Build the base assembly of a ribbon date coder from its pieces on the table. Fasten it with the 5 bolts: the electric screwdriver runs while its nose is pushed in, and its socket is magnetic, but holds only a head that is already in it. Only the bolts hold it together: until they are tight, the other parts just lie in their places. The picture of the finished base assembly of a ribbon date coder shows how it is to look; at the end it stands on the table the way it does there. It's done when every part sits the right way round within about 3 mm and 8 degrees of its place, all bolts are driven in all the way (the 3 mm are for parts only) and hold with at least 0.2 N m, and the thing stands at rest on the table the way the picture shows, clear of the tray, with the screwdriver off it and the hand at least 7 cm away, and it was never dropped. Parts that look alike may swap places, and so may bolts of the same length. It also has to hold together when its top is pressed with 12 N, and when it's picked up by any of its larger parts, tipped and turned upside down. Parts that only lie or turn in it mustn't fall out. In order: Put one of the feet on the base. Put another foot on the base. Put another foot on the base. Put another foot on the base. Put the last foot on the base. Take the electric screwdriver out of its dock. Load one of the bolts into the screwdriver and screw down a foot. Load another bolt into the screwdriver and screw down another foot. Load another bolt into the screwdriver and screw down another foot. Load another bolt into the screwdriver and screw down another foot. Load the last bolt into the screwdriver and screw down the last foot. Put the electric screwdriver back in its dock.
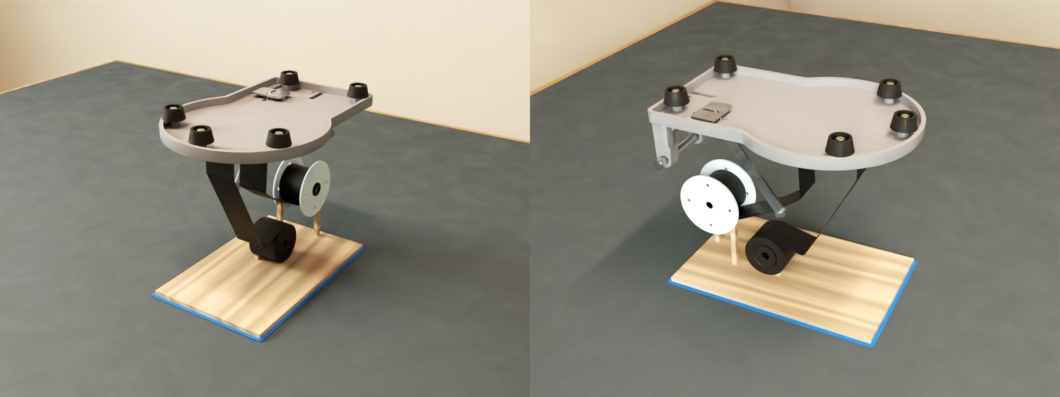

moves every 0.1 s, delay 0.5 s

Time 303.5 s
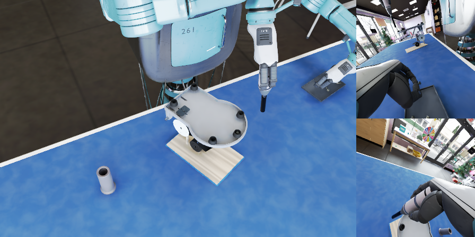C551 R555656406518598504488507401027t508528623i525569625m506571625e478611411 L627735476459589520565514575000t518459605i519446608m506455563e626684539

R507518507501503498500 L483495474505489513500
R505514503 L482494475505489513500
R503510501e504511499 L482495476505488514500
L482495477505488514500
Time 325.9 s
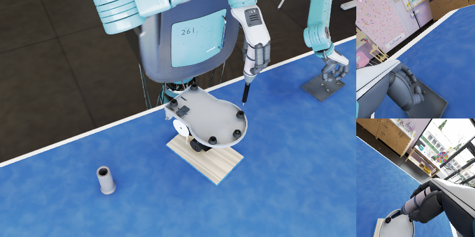C551 R544647411504600497527496404027t509527624i525568625m506571625e467608410 L642732480504598481404498472004t518467606i519439607m506456574e628672553

hold
hold
hold
hold
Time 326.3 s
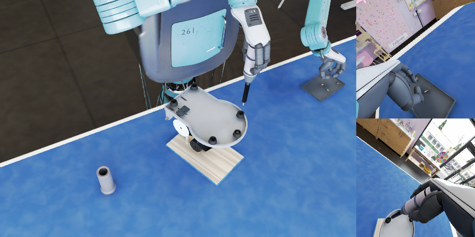C551 R544647411503600497527496404027t509527624i525568625m506571625e467608410 L641733483505598483404500471004t518467606i519439607m506456574e628671554

Rt503516496
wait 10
R500500501
R500505500
R499511499
R498515499
R498515499
R499511500e499502498
R500507500 Le501497499
R500504500
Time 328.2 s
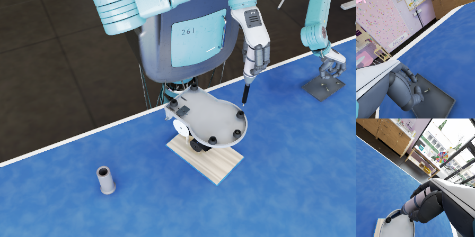C551 R544649411504600497527496404027t508527624i525568625m506571625e468608409 L641733483505598483404500471004t518467606i519439607m506456574e628671554

R500504500
R500501500
hold
hold
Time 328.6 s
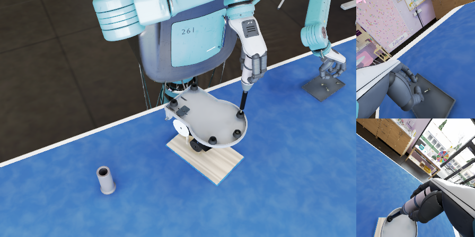C551 R544654411503600497527496404027t508527624i525568625m506571625e467611408 L641733483505598483404500471004t518467606i519439607m506456574e628671554

hold
hold
hold
hold
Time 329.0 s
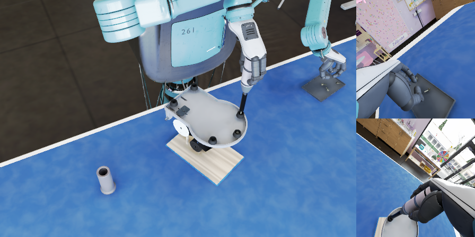C551 R544656411503600497527496404027t508527624i525568625m506571625e467612407 L641733483505598483404500471004t518467606i519439607m506456574e629670554

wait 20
R500500500
R500501500
R500502500
R500503501
R501503501
R501504501
R501504500
R500503500
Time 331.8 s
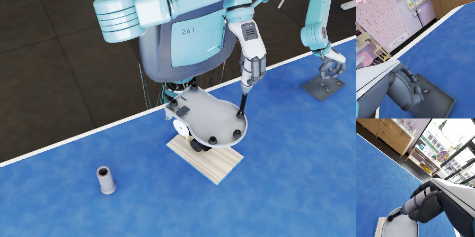C551 R544656411504600497527496404027t508527624i525568625m506571625e467612407 L641733483505598483404500471004t518467606i519439607m506456574e629670554

R500502500
R500499500t503516496
hold
hold
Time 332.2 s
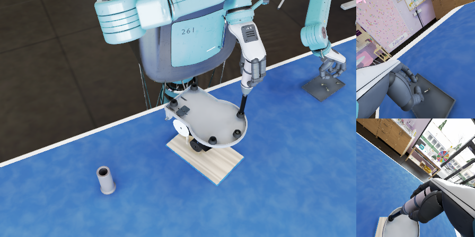C551 R544658411504600497527496404027t508527624i525568625m506571625e468613407 L641733483505598483404500471004t518467606i519439607m506456574e629670554

hold
hold
hold
hold
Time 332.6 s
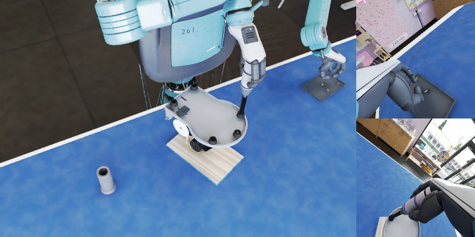C551 R544659411503600497527496404027t508527624i525568625m506571625e468613407 L641733483505598483404500471004t518467606i519439607m506456574e629670554

R500502501
R500504501
R500506500
R500507499
hold
R499505500
hold
R500505500
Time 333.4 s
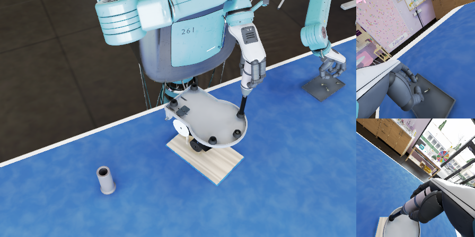C551 R544659411504600497527496404027t508528624i525568625m506571625e468613407 L641733483505598483404500471004t518467606i519439607m506456574e629670554

hold
R500505501t504516496
hold
R499505500
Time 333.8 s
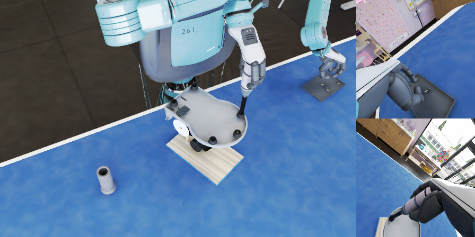C551 R544660411504600497527496404027t508528624i525568625m506570625e468614407 L641733483505598483404500471004t518467606i519439607m506456574e629670554

hold
hold
hold
hold
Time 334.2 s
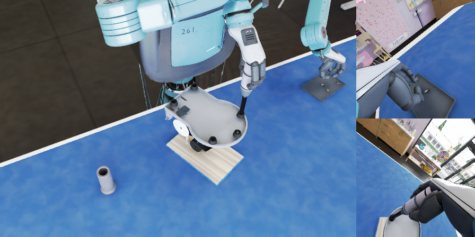C551 R544660411504600497527496404027t508528624i525568625m506570625e468614407 L641733483505598483404500471004t518467606i519439607m506456574e629670554

Rt505516496
hold
hold
R500506500t505520494i498491498m500489496
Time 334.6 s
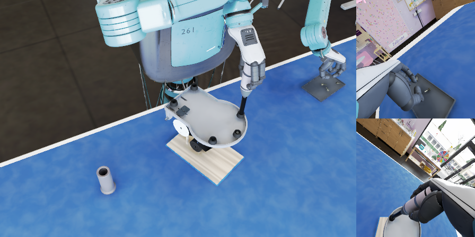C551 R544660411504600496527495404027t508528624i525568625m506570625e468614406 L641733483505598483404500471004t518467606i519439607m506456574e629670554

R500508501t505521494
R500511501
R500513501
R500515500t509523493i497490497
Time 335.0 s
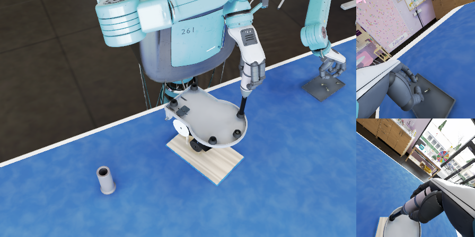C551 R544660411504600496527496404027t508527624i525568625m506570625e468614406 L641733483505598483404500471004t518467606i519439607m506456574e629670554

hold
hold
Ri498490498
hold
